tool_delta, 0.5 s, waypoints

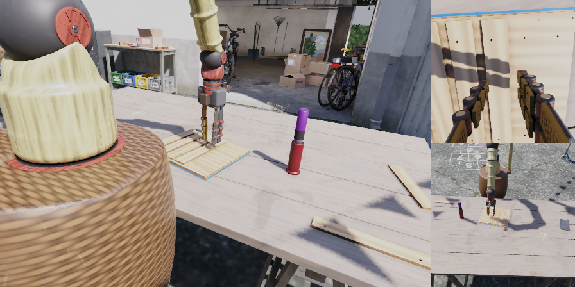R -5 373 894, 0 100 -1, 78 -1 -63, 41. Base. Camera 437, 2 41 91, 100 -4 0

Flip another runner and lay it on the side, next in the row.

R466597497500500524500 B500500500
